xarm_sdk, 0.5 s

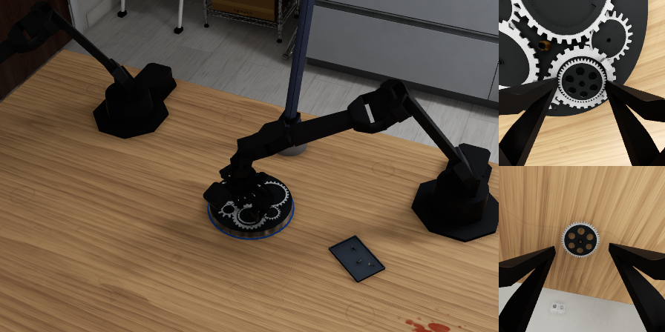R 464 -741 40, 0 0 -100, 94 33 0, 66. L 312 21 39, -1 1 -100, 41 91 1, 57. Camera 1323 502 1231, -66 -31 -68, -41 91 -1
right.set_servo_cartesian([463.9, -740.9, 40.3, 180.0, -0.2, 109.5])
right.set_gripper_position(850)
left.set_servo_cartesian([312.2, 20.9, 39.1, 179.5, -0.8, 156.1])
left.set_gripper_position(731)

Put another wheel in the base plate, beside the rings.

right.set_servo_cartesian([462.5, -739.3, 30.9, 180.2, -0.5, 76.3])
left.set_servo_cartesian([312.2, 20.9, 39.1, 179.6, -0.8, 155.9])
left.set_gripper_position(672)
